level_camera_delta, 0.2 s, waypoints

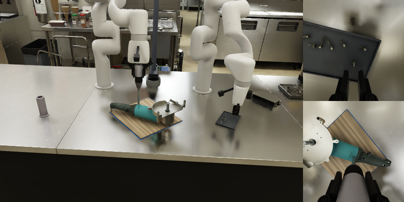R -52 417 1044, -1 98 -18, -100 0 6, 37. L 468 624 1057, 0 100 0, 32 0 95, 15. Camera 674, 1 48 88, 100 -3 0

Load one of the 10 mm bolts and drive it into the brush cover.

R500505501500500500463
